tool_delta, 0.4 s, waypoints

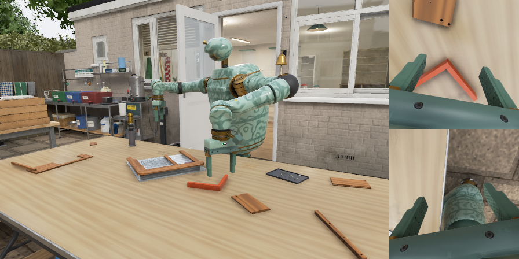R -237 259 1750, 0 100 -1, 23 1 97, 86. L 88 332 922, 0 100 0, -93 0 -38, 81. Base. Camera 1182, 0 19 98, 100 2 0

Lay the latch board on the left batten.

R500500500500500500500 L567455514500500501506 B500500500
